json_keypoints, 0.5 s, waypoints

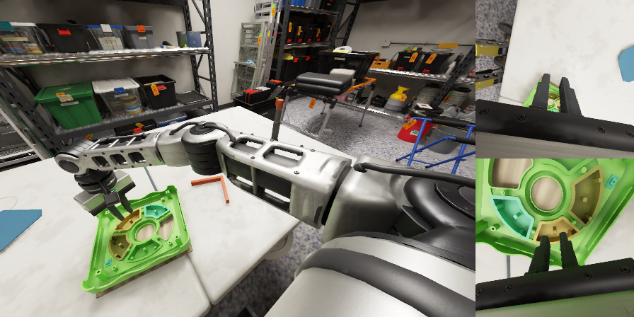R 531 46 72, -1 0 -100, -42 91 0, 17. L 389 300 296, 0 0 -100, 98 18 0, 17. Base. Head -38 38. Camera 108 -53 490, 62 -48 -62, -61 -79 0
{"right": {"points": [532.3, 46.9, 192.4, 539.0, 29.6, 72.4, 523.5, 63.1, 72.4]}, "left": {"points": [388.9, 300.4, 415.9, 407.4, 303.5, 295.9, 371.0, 297.0, 295.8]}, "base": [0.0, 0.0, 0.000], "head": [-0.661, 0.662]}

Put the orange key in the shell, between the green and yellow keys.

{"right": {"points": [529.3, 31.9, 204.8, 540.8, -7.4, 84.8, 515.5, 70.3, 84.8]}}
